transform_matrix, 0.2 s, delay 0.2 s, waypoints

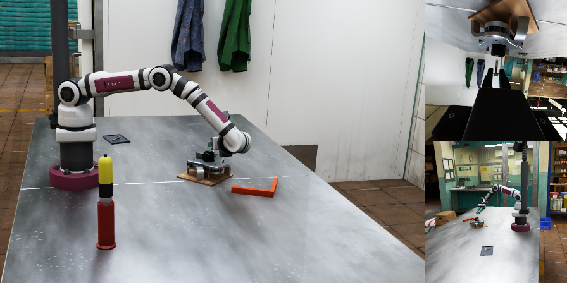R 432 -55 887, -3 95 -30, -100 -3 -2, 13. Camera -17 -1705 1391, 25 93 -28, 97 -25 4
matrix: 0.025 -0.999 -0.029 0.432 -0.304 -0.035 0.952 -0.055 -0.952 -0.015 -0.304 0.887; gripper: 0.013

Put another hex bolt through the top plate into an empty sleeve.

matrix: -0.006 -1.000 0.001 0.436 -0.300 0.002 0.954 -0.063 -0.954 0.006 -0.300 0.863; gripper: 0.000
